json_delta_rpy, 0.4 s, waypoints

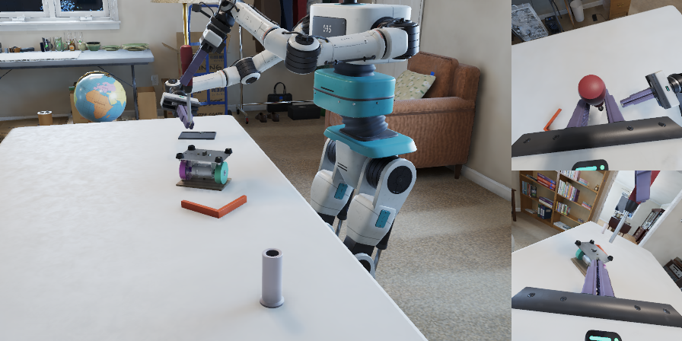R 566 -159 150, 5 96 -28, 96 3 27, 3. L 597 -68 314, 56 -15 -82, -26 -97 0, 30. Base. Camera 981 1400 572, -36 -87 -34, -92 39 0

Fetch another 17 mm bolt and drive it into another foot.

{"right": {"position": {"x": 20.3, "y": 54.6, "z": 5.8}, "rotation": {"roll": 6.8, "pitch": 15.5, "yaw": -4.7}, "grip": 0.03}, "left": {"position": {"x": -0.7, "y": -0.2, "z": 1.4}, "rotation": {"roll": 0.0, "pitch": -0.1, "yaw": 0.0}, "grip": 0.00}, "base": {"forward": -0.2, "left": -0.1, "turn_left": 0.0}}
